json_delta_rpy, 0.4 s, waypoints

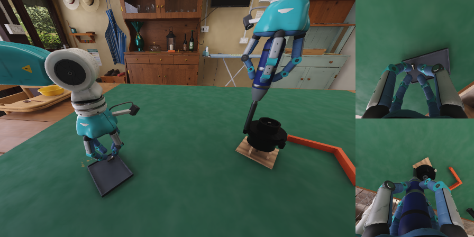R 463 -195 234, -1 -1 -100, -46 -89 1, 27, tips 0 -20 122, 21 0 122, 0 20 123, -21 0 122. L 415 191 43, 0 0 -100, -28 -96 0, 20, tips 0 17 123, 17 0 123, 0 -17 123, -17 0 123. Base. Head 0 32. Camera 166 0 302, 85 0 -52, 0 -100 0

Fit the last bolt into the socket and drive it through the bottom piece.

{"right": {"position": {"x": 0.0, "y": 0.0, "z": 20.0}, "rotation": {"roll": 0.3, "pitch": -0.1, "yaw": 0.6}, "grip": 0.11, "thumb": {"thumb_x": 0.0, "thumb_y": 27.0, "thumb_z": -17.0}, "index": {"index_x": -40.0, "index_y": 5.0, "index_z": -33.0}, "middle": {"middle_x": -1.0, "middle_y": -43.5, "middle_z": -39.4}, "ring": {"ring_x": 41.0, "ring_y": 5.0, "ring_z": -34.9}}, "left": {"position": {"x": 6.0, "y": 0.0, "z": -14.0}, "rotation": {"roll": 0.0, "pitch": 0.1, "yaw": 10.7}, "thumb": {"thumb_x": 0.0, "thumb_y": 0.3, "thumb_z": 0.0}, "index": {"index_x": 0.2, "index_y": 0.0, "index_z": 0.0}, "middle": {"middle_x": 0.0, "middle_y": -0.2, "middle_z": 0.6}, "ring": {"ring_x": -0.7, "ring_y": 0.0, "ring_z": 0.5}}, "base": {"forward": 0.2, "left": 0.0, "turn_left": 0.0}, "head": {"pan": -0.2, "tilt": 0.2}}
